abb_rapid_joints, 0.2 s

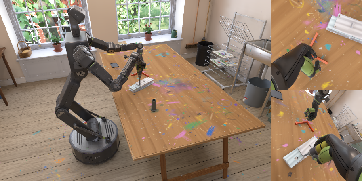R joints 38 23 -31 103 49 -85 -8, 498 -85 181, 0 0 -100, 64 77 0, 26, tips 17 28 123, 24 68 125, 6 69 125, -10 43 56, -22 42 51. L joints 57 14 -29 41 47 -95 2, 548 197 83, -67 -14 -73, -74 23 63, 3, tips 18 -34 106, 18 -60 108, 7 -44 74, -10 -40 66, -21 -39 60. Torso joints 457. Base. Camera 92 -1551 980, 20 81 -55, 96 -26 -3
T_ROB_R: MoveAbsJ [38.3,22.5,-30.9,103.2,48.9,-85.5,-8.2], vmax, fine, tool0;
T_ROB_R: g_MoveTo 25.9;
T_ROB_R: Set_thumb [16.9,27.7,123.3];
T_ROB_R: Set_index [24.1,68.0,124.9];
T_ROB_R: Set_middle [5.9,69.1,124.9];
T_ROB_R: Set_ring [-10.0,43.4,56.1];
T_ROB_R: Set_little [-21.6,41.6,51.0];
T_ROB_L: MoveAbsJ [56.5,14.4,-29.3,40.6,47.3,-94.8,2.4], vmax, fine, tool0;
T_ROB_L: g_MoveTo 3.4;
T_ROB_L: Set_thumb [17.6,-33.6,106.0];
T_ROB_L: Set_index [18.0,-60.3,107.9];
T_ROB_L: Set_middle [6.5,-43.7,74.0];
T_ROB_L: Set_ring [-9.6,-40.1,66.3];
T_ROB_L: Set_little [-21.2,-39.0,59.5];
Set_torso [457.4];
Set_base [0.0,0.0,0.0];

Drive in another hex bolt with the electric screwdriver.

T_ROB_R: MoveAbsJ [37.7,22.5,-31.1,102.8,48.7,-85.2,-8.3], vmax, fine, tool0;
T_ROB_R: g_MoveTo 10.8;
T_ROB_R: Set_thumb [20.8,53.6,114.3];
T_ROB_R: Set_index [21.7,54.7,121.3];
T_ROB_R: Set_middle [5.6,55.0,119.2];
T_ROB_R: Set_ring [-10.2,42.8,55.5];
T_ROB_R: Set_little [-21.2,41.5,51.1];
T_ROB_L: MoveAbsJ [56.6,14.4,-29.4,40.4,47.3,-94.7,2.4], vmax, fine, tool0;
T_ROB_L: g_MoveTo 3.1;
T_ROB_L: Set_index [17.9,-60.4,107.8];
T_ROB_L: Set_middle [6.5,-43.8,73.5];
T_ROB_L: Set_ring [-9.6,-40.2,65.9];
T_ROB_L: Set_little [-21.1,-38.9,59.5];
Set_base [-0.1,0.0,0.0];
